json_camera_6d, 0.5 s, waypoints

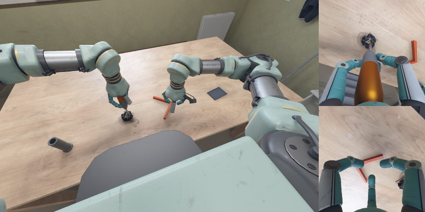R 73 -2 598, -1 57 82, -94 27 -19, 40, tips 0 -28 133, 25 14 133, -24 14 133. L -174 -19 556, 0 56 83, 25 -80 55, 26, tips 0 19 145, 5 -26 142, -18 5 142. Base. Camera 1356, 0 -58 -82
{"right": {"position": [0.073, -0.002, 0.598], "rotation": [0.329, 0.775, -0.540, -0.944, 0.265, -0.194], "gripper": 0.040, "thumb": [0.000, -0.028, 0.133], "index": [0.025, 0.014, 0.133], "middle": [-0.024, 0.014, 0.133]}, "left": {"position": [-0.174, -0.019, 0.556], "rotation": [-0.968, -0.207, 0.141, 0.250, -0.799, 0.546], "gripper": 0.026, "thumb": [0.000, 0.019, 0.145], "index": [0.005, -0.026, 0.142], "middle": [-0.018, 0.005, 0.142]}, "base": [0.000, 0.000, 0.000]}

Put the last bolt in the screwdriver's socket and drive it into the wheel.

{"right": {"position": [0.072, -0.003, 0.599], "rotation": [0.329, 0.774, -0.541, -0.944, 0.266, -0.194], "gripper": 0.040, "thumb": [0.000, -0.028, 0.133], "index": [0.025, 0.014, 0.133], "middle": [-0.024, 0.014, 0.133]}, "left": {"position": [-0.181, -0.010, 0.563], "rotation": [-0.966, -0.239, 0.100, 0.251, -0.773, 0.582], "gripper": 0.013, "thumb": [0.000, 0.012, 0.142], "index": [0.008, -0.005, 0.140], "middle": [-0.009, -0.005, 0.141]}, "base": [0.000, 0.000, 0.000]}
